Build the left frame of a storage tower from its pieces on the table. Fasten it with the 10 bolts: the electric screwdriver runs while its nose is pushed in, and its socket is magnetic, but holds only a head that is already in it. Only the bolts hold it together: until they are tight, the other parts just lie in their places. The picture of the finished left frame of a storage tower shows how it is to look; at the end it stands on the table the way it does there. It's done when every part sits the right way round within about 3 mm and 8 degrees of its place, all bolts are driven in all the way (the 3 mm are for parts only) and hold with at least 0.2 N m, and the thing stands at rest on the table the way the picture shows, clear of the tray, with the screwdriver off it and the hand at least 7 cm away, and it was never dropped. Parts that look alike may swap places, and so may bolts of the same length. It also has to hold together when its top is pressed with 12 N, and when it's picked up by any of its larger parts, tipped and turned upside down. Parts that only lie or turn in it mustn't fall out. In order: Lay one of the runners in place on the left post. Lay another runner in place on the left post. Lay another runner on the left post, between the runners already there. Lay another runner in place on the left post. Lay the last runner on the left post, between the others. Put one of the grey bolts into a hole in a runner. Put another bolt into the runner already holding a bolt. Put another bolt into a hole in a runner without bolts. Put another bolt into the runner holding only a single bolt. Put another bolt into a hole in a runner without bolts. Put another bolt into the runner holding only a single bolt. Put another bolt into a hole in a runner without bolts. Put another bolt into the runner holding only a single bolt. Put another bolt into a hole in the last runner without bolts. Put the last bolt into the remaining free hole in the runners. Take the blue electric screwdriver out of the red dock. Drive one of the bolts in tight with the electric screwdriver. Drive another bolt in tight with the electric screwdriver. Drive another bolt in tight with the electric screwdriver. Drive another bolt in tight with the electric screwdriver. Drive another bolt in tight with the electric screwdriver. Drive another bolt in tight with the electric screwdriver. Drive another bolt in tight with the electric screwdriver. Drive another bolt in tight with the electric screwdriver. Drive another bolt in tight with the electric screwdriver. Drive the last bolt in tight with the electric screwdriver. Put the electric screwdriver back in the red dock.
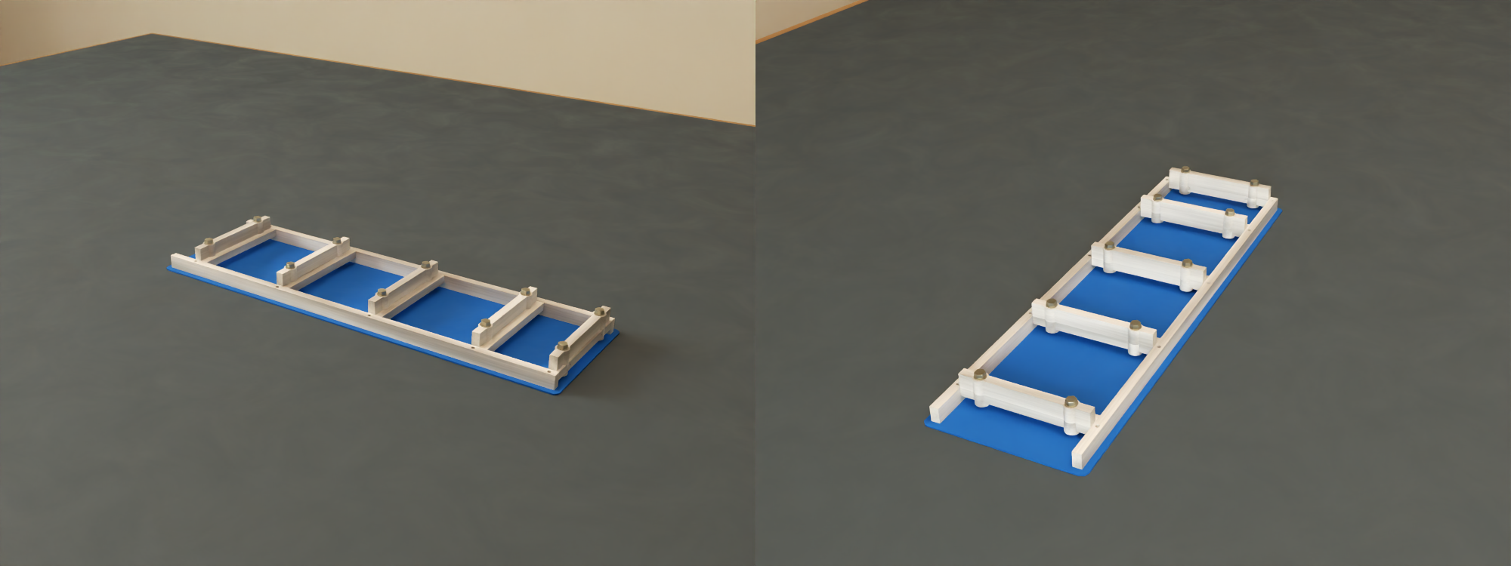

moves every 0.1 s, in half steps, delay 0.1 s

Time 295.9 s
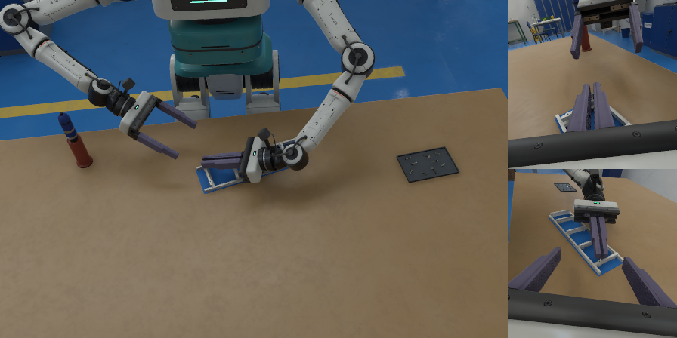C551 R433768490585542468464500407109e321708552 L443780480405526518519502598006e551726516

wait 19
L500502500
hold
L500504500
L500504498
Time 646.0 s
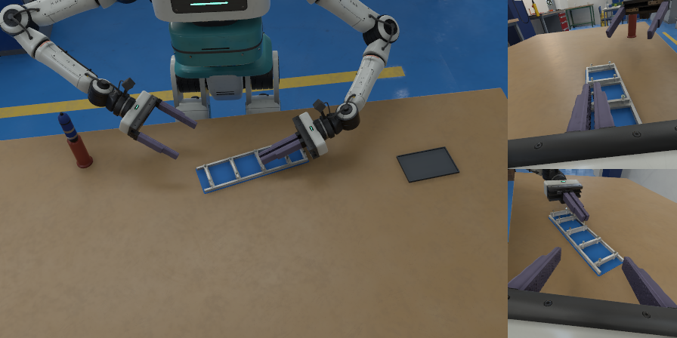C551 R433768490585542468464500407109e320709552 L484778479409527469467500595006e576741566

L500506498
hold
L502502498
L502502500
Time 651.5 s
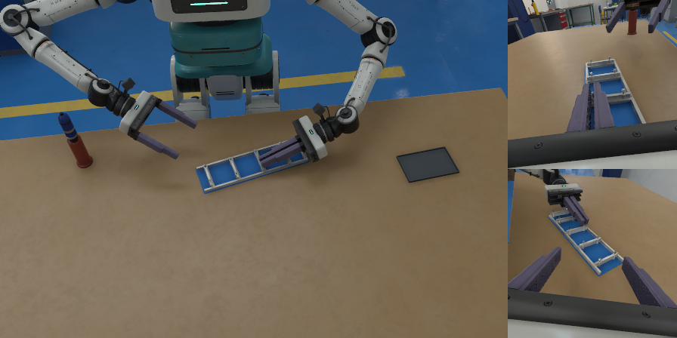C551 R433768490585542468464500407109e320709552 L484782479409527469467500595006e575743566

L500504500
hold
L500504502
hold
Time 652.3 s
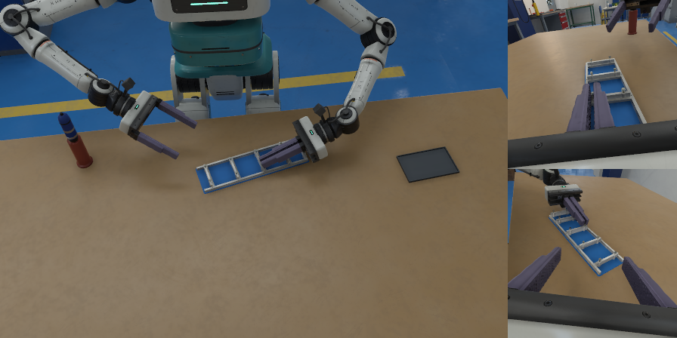C551 R433768490585542468464500407109e320709552 L484782479409527468467500595006e574743566

hold
L498502500
hold
hold
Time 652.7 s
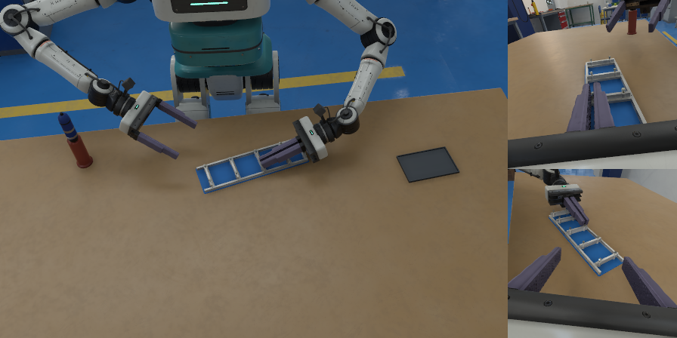C551 R433768490585542468464500407109e320709552 L484782479409527469468500595006e574743566

hold
hold
hold
hold
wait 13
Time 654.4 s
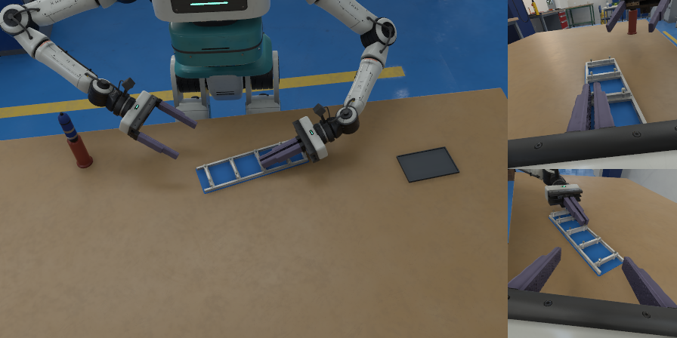C551 R433768490585542468464500407109e320709552 L484782479409527469467500595006e574743566

hold
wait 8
L498502500500500500515
L498502500500500500508
hold
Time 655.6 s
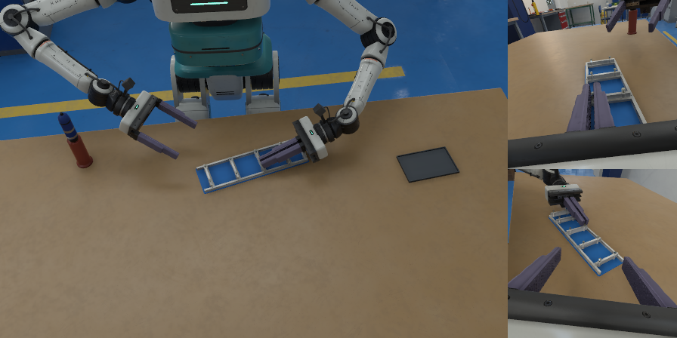C551 R433768490585542468464500407109e320709552 L484782479409527469467500595006e574743566

hold
hold
hold
hold
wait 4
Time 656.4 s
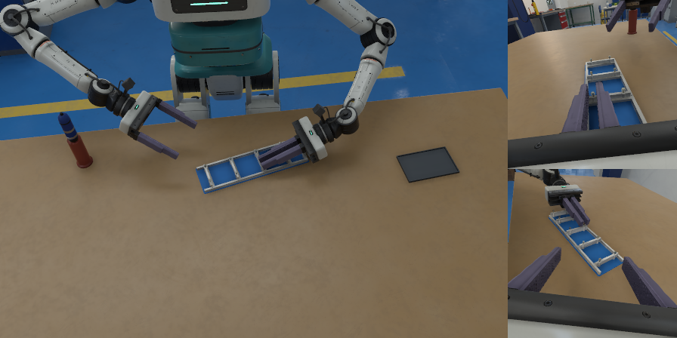C551 R433768490585542468464500407109e320709552 L484782479409527469467500595014e574743566

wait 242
R498496500502502498500 L504492499
R492492501508504499500 L506484501
R479478503521510497500 L512474503
R465464504533516494497 L515468506500504500497
R449452504545522492507 L513476506500514496507
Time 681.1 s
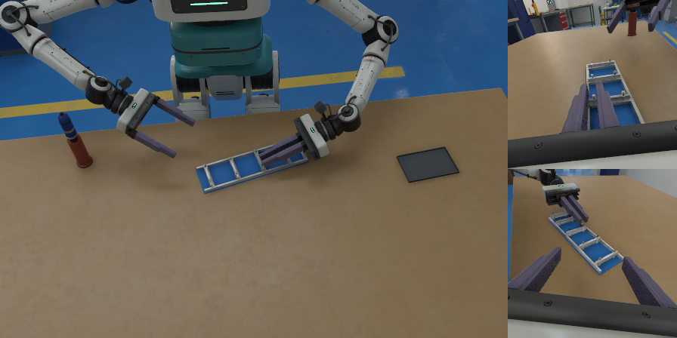C551 R431766490584543468461508408109e319706553 L485779479409527469467500595014e576741566

R437444504554526489490 L512488501501524494504
R433440502558528489494 L512498500499540490500
R435440502558530489489 L514504500498554486504
R434442500558532489500 L516508498500562486500
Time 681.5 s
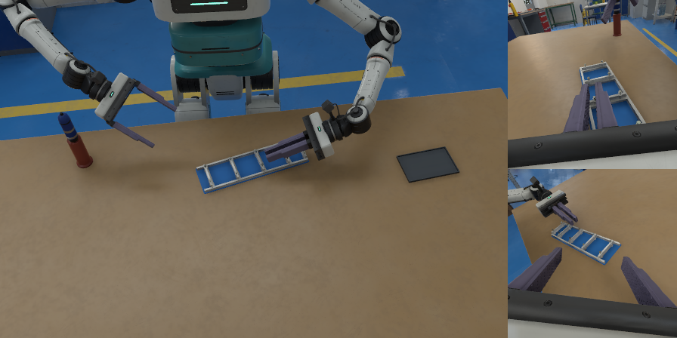C551 R418754491582549470447544428105e316698566 L488775479406531486486501599011e576739558

R434444500558534489489 L516508500500564486495
R434450500556534489500 L516508500499560490500
R434456500556536491495 L514508500501552492500
R433464502556536491500 L508514499501536494500
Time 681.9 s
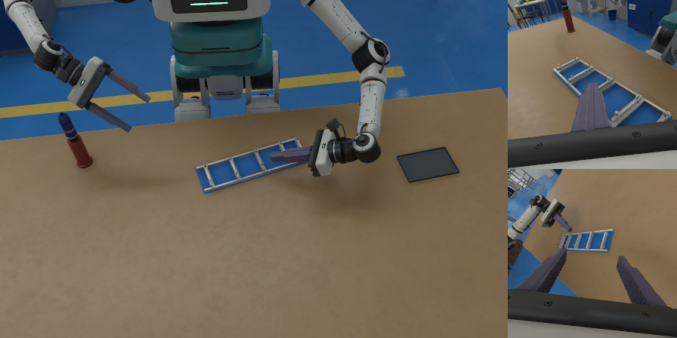C551 R403742492579555471438572469090e315697577 L493777479412539528532502595000e562738533

R433470502556536491495 L504522500500520496500
R433474504556538491500 L502528502500508498500
R435480504553540493495 L500526500
R437488504553540493500 L500522500
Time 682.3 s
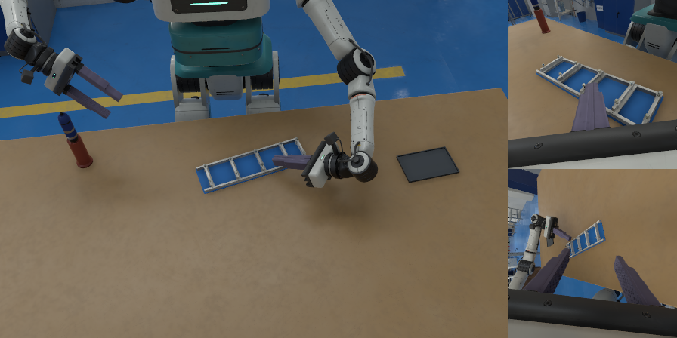C551 R388735492575561474442579519080e316696582 L494781479420540544548500588000e552736522

R437494502553540495494e500504500 L502514498
R436500500551540494500 L500508498
R436504500549542494495 L500504500
R433508502549544494500
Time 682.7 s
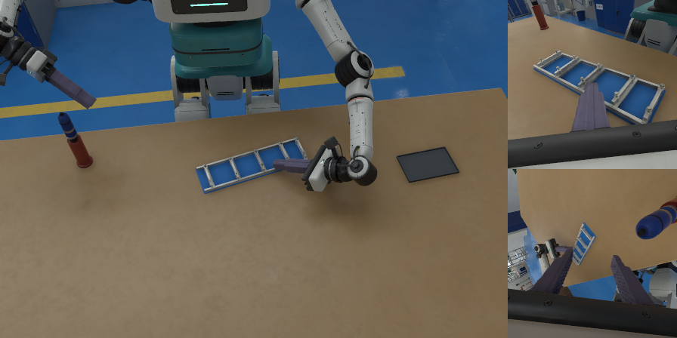C551 R374733493571567477460565564069e316697583 L494784479420541544548500588000e550737521

R433514504551544496495 L500502500
R433518504549544496500 L500502500
R433522504547546496500
R435524502545546498500
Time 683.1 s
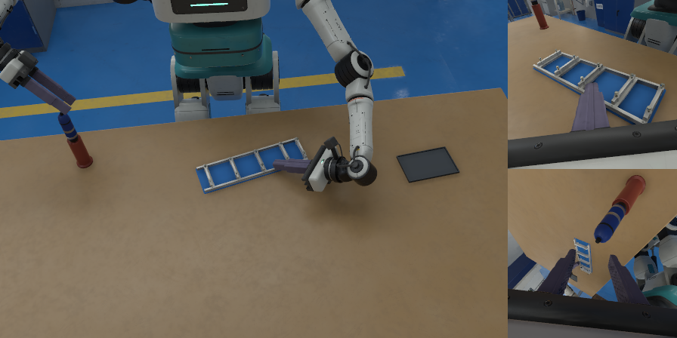C551 R357736494567572480494532595059e316696583 L494785479420541544548500588000e550737521

R442528499542542499500
R458528497534534500500
R480530498522524499503
R507534495512512500500
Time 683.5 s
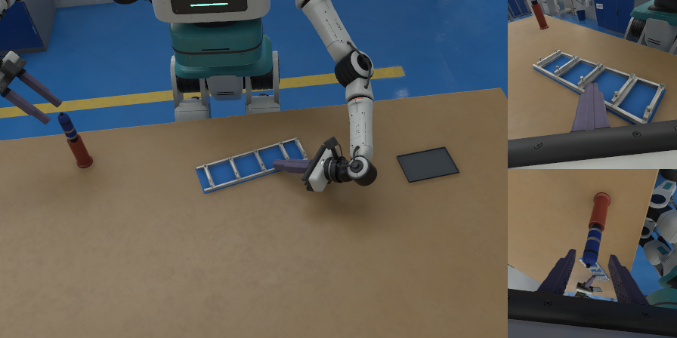C551 R346741494563576483521505598059e316695580 L494785479420541544548500588000e550737521

R526538489504506500500
R534542488
R533544492500500502494
R531540492
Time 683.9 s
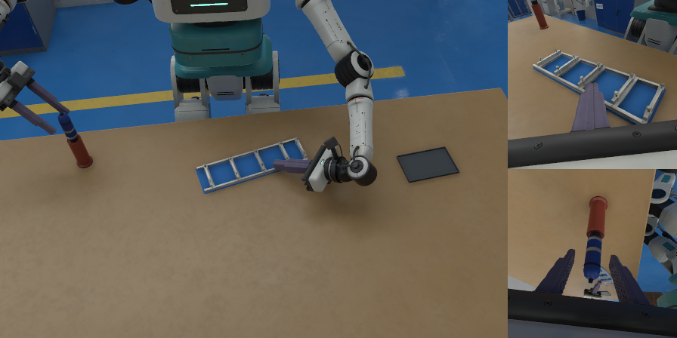C551 R350750493562577483527500596062e315696579 L494785479420541544548500588000e550737521

R527534491
R523528493500500500504
R517520496
R508512499
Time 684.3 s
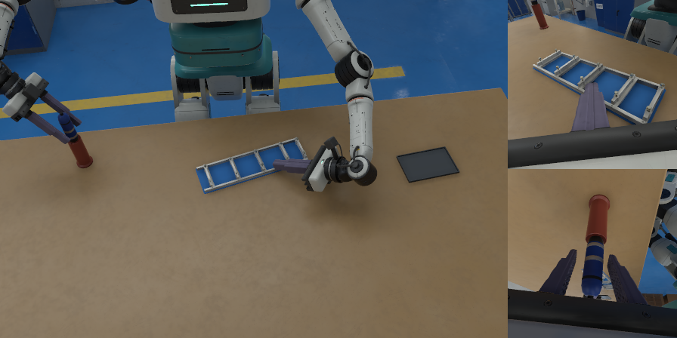C551 R357758491562577483527500596056e315696577 L494785479420541544548500588000e550737521

R504506500
hold
R502500500
hold
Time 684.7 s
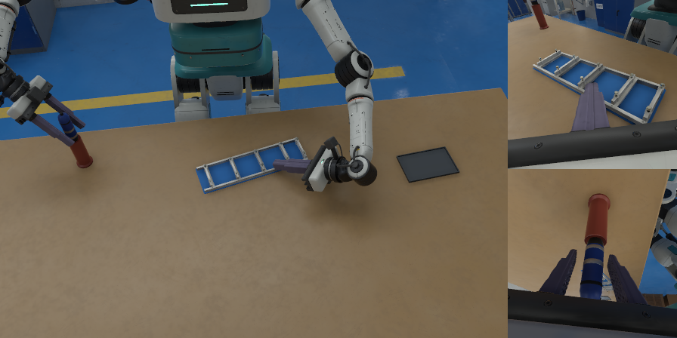C551 R358759491562577483527500596056e315696576 L494785479420541544548500588000e550737521

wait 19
R500500500500500500460
R500500500500500500460 L500502500
R500500500500500500460 L500504500
L498506500
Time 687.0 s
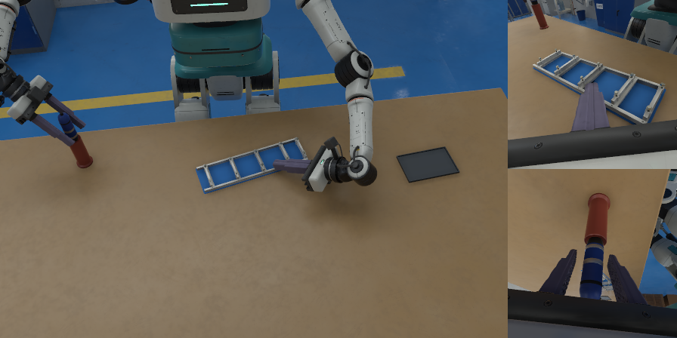C551 R358759491562577483527500596050e315696576 L494785479420541544548500588000e550737521

R500500500500500500461 L498506500
L500508500
L502510500
hold
